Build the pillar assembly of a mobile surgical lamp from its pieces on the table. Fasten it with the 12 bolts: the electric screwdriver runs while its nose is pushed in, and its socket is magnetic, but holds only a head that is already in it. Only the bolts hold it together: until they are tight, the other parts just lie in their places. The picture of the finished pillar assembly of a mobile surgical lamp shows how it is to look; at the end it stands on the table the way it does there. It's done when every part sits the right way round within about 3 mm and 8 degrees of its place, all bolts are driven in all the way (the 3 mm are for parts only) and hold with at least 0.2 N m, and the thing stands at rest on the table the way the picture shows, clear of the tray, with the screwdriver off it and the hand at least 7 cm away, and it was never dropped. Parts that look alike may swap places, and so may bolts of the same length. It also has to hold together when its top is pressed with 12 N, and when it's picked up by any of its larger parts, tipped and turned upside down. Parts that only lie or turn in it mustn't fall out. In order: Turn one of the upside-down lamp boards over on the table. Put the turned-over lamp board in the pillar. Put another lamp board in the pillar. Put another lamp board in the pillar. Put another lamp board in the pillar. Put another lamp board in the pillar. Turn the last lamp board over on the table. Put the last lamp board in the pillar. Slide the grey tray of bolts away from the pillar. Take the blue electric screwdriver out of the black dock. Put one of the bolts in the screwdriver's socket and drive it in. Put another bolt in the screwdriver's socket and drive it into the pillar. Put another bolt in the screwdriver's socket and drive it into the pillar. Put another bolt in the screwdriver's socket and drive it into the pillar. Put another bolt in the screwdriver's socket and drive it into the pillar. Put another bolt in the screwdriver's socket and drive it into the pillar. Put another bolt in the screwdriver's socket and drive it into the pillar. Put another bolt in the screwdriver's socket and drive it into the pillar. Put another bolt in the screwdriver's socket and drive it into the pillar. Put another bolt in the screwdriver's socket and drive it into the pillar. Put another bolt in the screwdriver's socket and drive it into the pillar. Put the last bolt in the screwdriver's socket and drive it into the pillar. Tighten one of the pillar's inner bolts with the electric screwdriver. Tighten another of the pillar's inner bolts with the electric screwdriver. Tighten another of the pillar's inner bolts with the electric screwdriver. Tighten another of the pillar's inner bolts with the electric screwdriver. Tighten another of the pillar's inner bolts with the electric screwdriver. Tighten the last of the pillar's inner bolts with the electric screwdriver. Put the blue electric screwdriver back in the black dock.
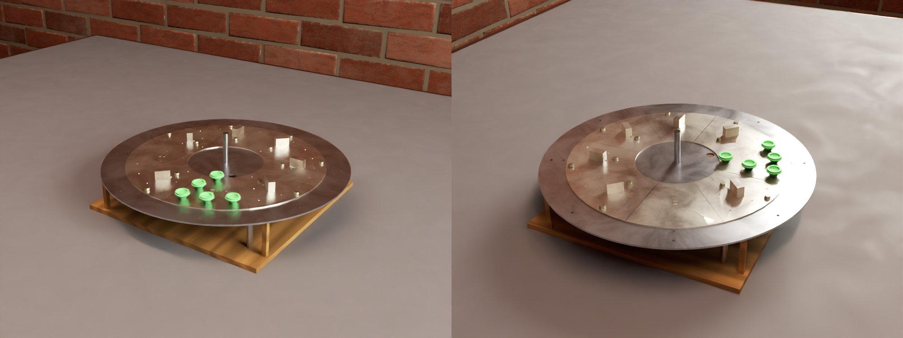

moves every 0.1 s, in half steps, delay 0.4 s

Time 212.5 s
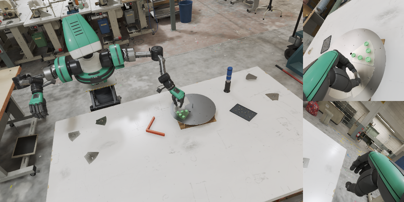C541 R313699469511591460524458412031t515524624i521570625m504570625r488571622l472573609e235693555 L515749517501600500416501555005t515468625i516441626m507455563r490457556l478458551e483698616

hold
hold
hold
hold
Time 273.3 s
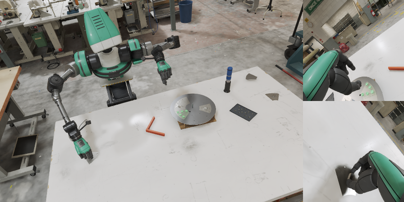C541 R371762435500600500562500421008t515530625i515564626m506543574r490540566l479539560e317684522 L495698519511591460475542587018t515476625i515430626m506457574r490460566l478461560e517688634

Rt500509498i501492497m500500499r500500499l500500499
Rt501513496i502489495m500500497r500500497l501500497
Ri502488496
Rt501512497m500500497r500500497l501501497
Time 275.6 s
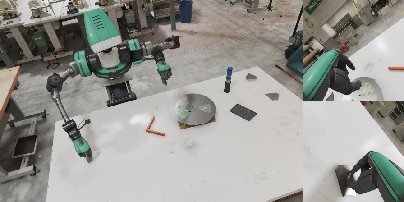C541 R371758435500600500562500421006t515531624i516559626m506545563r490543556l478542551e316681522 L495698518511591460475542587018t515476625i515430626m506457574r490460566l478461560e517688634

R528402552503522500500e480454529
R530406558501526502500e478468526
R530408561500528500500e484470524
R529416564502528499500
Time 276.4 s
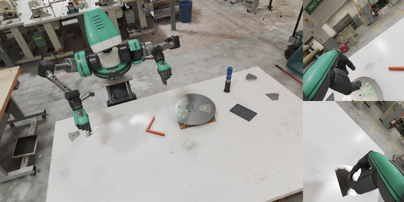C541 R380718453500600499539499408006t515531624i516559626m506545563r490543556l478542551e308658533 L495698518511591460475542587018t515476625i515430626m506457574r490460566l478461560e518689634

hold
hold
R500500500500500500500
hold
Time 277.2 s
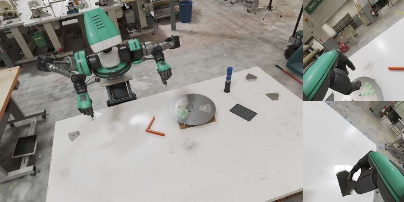C541 R386704466500600500523500403006t515531624i516559626m506545563r490543556l478542551e309651537 L495698518511591460475542587018t515476625i515430626m506457574r490460566l478461560e517688635

R501498502 B500513500
B500520500
B500526500
B500532500
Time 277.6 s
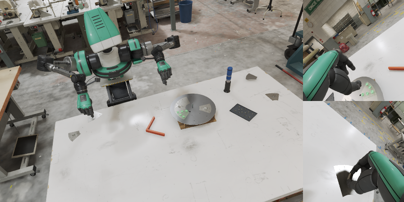C541 R386704466501600500523500403006t515531624i516559626m506545563r490543556l478542551e309651537 L495698519512591460475542587018t515476625i515430626m506457574r490460566l478461560e518688635

B499537500
B499543500
B500548501
B500552501
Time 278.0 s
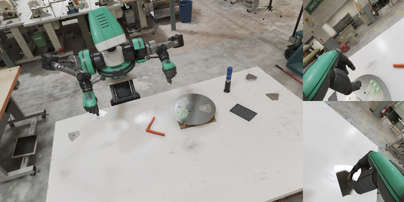C541 R397704469501600500523500403006t515531624i516559626m506545563r490543556l478542551e320651540 L506698522512591460475542587018t515476625i515430626m506457574r490460566l478461560e529688638

B499555500
B499559500
B500561500
Ri502489496 B500563500
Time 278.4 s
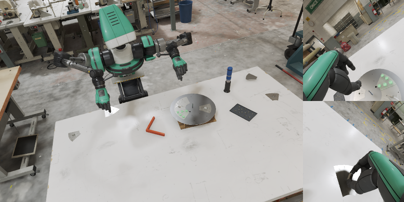C541 R414704473501600500524500403006t515531624i516559626m506545563r490543556l478542551e334651544 L523698526512591460475542587018t515476625i515430626m506457574r490460566l478461560e543688642

Rt501512496 B500564501
B499565501
B499565500
B499565500
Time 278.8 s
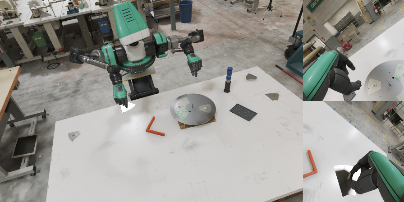C541 R438704480500600500524500403006t515531624i516559626m506545563r490543556l478542551e358651551 L547698533512591460475542587018t515476625i515430626m506457574r490460566l478461560e567688648

B500563500
B500561500
B500558501
B499555501
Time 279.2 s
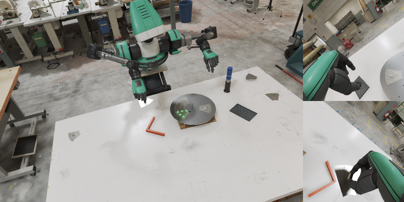C541 R466704488500600500524500403006t515531624i516559626m506545563r490543556l478542551e385651558 L575698541512591460475542587018t515476625i515430626m506457574r490460566l478461560e594688656

B499551500
B500547500
B500542500
B500537500
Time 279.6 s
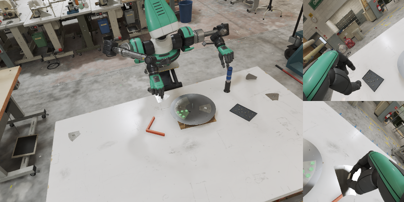C541 R491704495500600500524500403006t515531624i516559626m506545563r490543556l478542551e410651565 L600698548512591460475542587018t515476625i515430626m506457574r490460566l478461560e619688663

B500531500
B500525500
B499519500
B500513500
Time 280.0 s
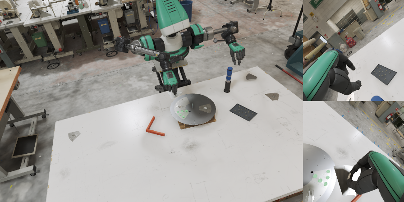C541 R510704500500600500524500403006t515531624i516559626m506545563r490543556l478542551e430651571 L619698553511591460475542587018t515476625i515430626m506457574r490460566l478461560e639688669

B500506500
hold
hold
hold
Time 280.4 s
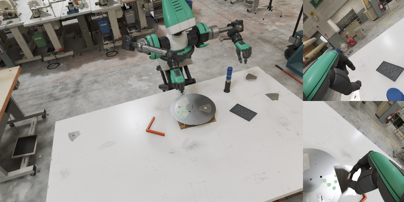C541 R520704503500600500524500403006t515531624i516559626m506545563r490543556l478542551e441651574 L628698556511591460475542587018t515476625i515430626m506457574r490460566l478461560e650688672

hold
hold
hold
hold
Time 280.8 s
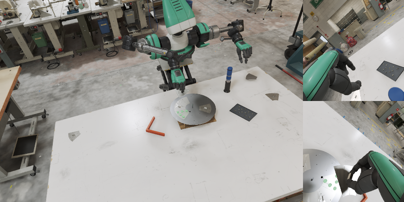C541 R520704503500600500524500403006t515531624i516559626m506545563r490543556l478542551e443651574 L629698556512591460475542587018t515476625i515430626m506457574r490460566l478461560e651688673

hold
hold
hold
hold
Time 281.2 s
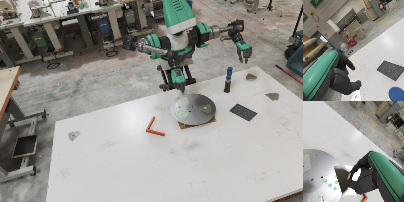C541 R520704503500600500524500403006t515531624i516559626m506545563r490543556l478542551e443651574 L629698556512591460475542587018t515476625i515430626m506457574r490460566l478461560e651688673

Ri501489497
hold
Ri502488496
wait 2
Ri502489497
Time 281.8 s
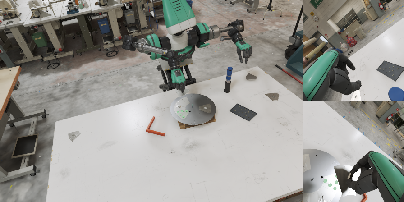C541 R520704503500600500524500403006t515531624i516559626m506545563r490543556l478542551e442651574 L629698556512591460475542587018t515476625i515430626m506457574r490460566l478461560e651688673

hold
Ri502488496
hold
R509508498
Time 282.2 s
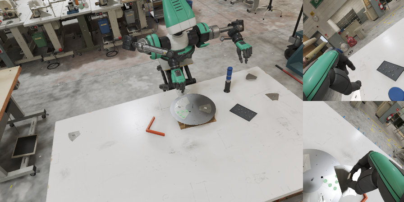C541 R520704503500600500524500403005t515531624i516559626m506545563r490543556l478542551e442651574 L629698556512591460475542587018t515476625i515430626m506457574r490460566l478461560e651688673

R525524492t502512497i501489496e517516480
R543544486500502500500e531536462
R559562477500504500500e547540456
R562562477
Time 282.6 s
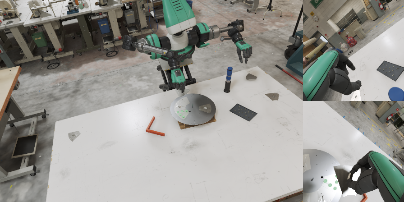C541 R520704503500600500524500403005t515532624i516559626m506545563r490543556l478542551e442651574 L629698556512591460475542587018t515476625i515430626m506457574r490460566l478461560e651688673

R551552484e540540467
R539542488499502498500e522568464
R536542491e515606459
R526536491e512614467 Le500498500
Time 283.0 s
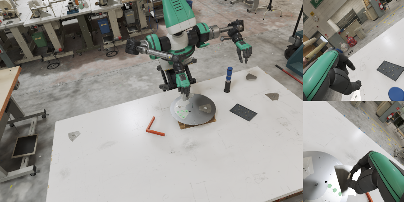C541 R528713500500600501522501403005t516532624i516559626m506545563r490543556l478542551e449657568 L629698556512591460475542587018t515476625i515430626m506457574r490460566l478461560e651688672

R509520492t501512497e504574483
R499492496
hold
hold
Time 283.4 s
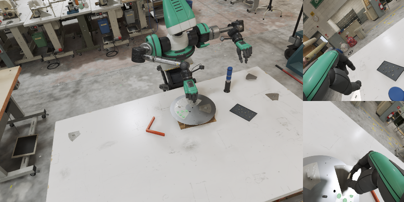C541 R539725497500600501522501402005t516532624i516559626m506545563r490543556l478542551e457679558 L629699557512591460475542587018t515476625i515430626m506457574r490460566l478461560e651690672

hold
hold
hold
hold
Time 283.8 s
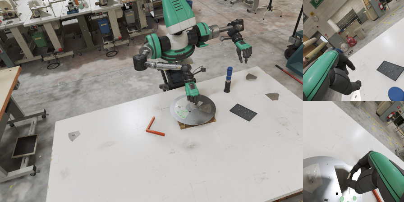C541 R539725497501600500521500402005t516532624i516559626m506545563r490543556l478542551e457680558 L629698557512591460475542587018t515476625i515430626m506457574r490460566l478461560e651687673

R500498503t500512496
hold
hold
Rt501511497
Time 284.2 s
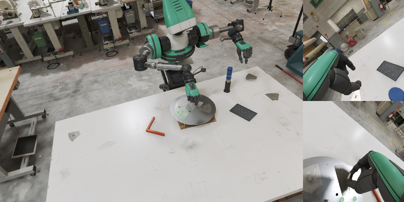C541 R540726496501600500521500402005t516532624i516560626m506545563r490543556l478542551e457680558 L629698556512591460475542587018t515476625i515430626m506457574r490460566l478461560e651687673

hold
hold
hold
Ri502488496
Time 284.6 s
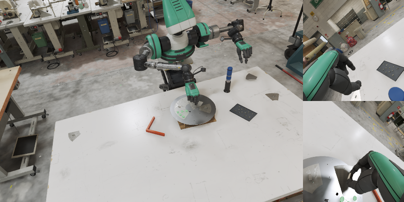C541 R540725496501600500521500402005t515532624i516560626m506545563r490543556l478542551e457680558 L629698556512591460475542587018t515476625i515430626m506457574r490460566l478461560e651687673

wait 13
Rt502512496
hold
hold
Ri502489497
hold
Rt501511497i502488496
Ri502487496
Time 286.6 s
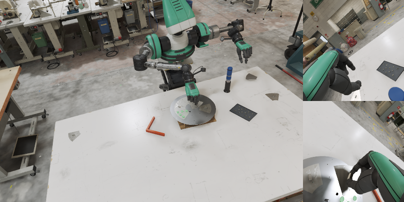C541 R540725496501600500521500402005t515532624i516560626m506545563r490543556l478542551e457680558 L629698556512591460475542587018t515476625i515430626m506457574r490460566l478461560e651687673

hold
hold
Ri501488496
hold
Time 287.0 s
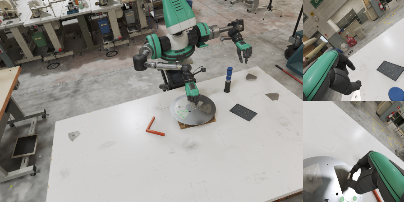C541 R540725496501600500521500402005t515532624i516560626m506545563r490543556l478542551e457680558 L629698556512591460475542587018t515476625i515430626m506457574r490460566l478461560e651687673

hold
hold
hold
hold
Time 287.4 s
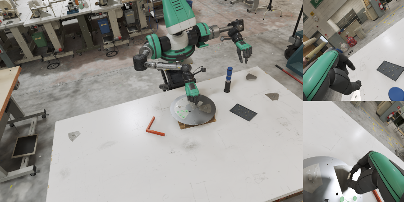C541 R540725496501600500521500402005t515532624i516559626m506545563r490543556l478542551e457680558 L629698556512591460475542587018t515476625i515430626m506457574r490460566l478461560e651687673

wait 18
R497500500
R496500498 B500502500
R494500499 B500503500
R494498499 B500504500
R490498498 B500505500
R486498496500502500500 B500506500
R485500497 B500507500
